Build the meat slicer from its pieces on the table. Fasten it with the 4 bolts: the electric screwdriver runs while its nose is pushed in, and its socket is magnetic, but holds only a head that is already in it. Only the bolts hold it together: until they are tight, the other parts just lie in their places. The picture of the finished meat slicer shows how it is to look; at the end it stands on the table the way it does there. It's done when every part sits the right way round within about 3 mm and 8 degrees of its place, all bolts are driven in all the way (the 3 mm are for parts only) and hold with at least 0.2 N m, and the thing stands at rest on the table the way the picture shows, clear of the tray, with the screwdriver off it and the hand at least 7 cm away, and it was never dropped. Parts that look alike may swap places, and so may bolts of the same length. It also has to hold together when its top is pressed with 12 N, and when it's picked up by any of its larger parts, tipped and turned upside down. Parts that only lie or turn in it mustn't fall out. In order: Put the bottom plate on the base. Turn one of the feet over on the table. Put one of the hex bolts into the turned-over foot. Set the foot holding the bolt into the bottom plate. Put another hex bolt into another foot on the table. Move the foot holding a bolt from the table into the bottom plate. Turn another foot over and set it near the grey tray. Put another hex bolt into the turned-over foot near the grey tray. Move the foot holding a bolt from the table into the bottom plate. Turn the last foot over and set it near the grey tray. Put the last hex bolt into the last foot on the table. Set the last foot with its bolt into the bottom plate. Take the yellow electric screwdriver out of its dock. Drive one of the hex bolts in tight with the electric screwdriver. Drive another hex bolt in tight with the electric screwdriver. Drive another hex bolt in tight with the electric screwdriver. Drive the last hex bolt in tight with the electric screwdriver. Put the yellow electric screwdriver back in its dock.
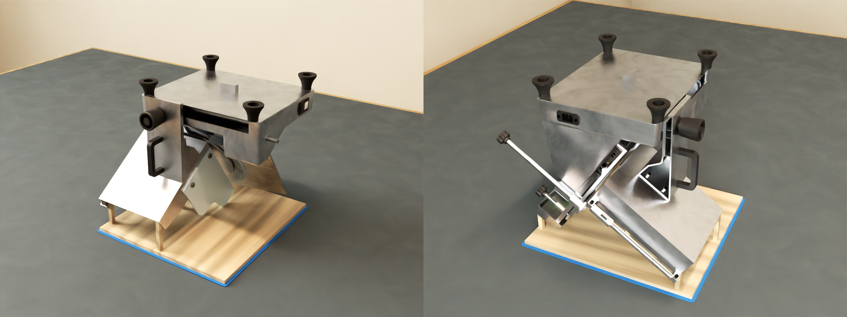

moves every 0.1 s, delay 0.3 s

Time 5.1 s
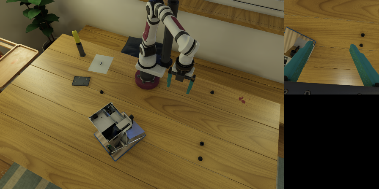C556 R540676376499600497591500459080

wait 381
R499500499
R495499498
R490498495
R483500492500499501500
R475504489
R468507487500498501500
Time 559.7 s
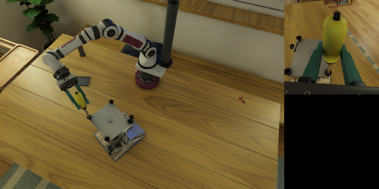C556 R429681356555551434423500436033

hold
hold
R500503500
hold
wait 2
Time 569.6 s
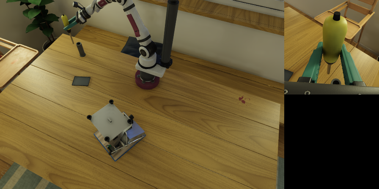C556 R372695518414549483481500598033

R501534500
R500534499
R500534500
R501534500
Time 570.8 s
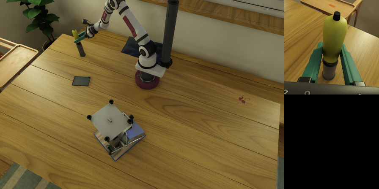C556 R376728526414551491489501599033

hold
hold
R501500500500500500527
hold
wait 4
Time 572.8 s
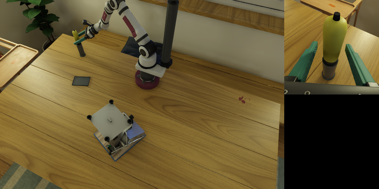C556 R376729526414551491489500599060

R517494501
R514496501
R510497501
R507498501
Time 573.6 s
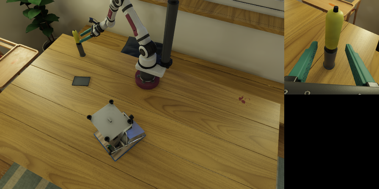C556 R387725527414551491490500599060

hold
hold
hold
hold
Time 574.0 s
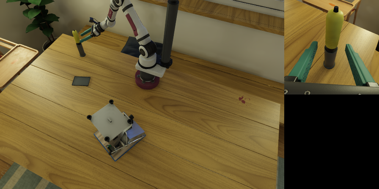C556 R387725527414551491490500599060

hold
hold
hold
hold
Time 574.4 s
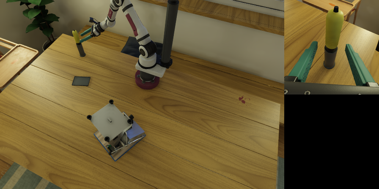C556 R387725527414551491490500599060

done
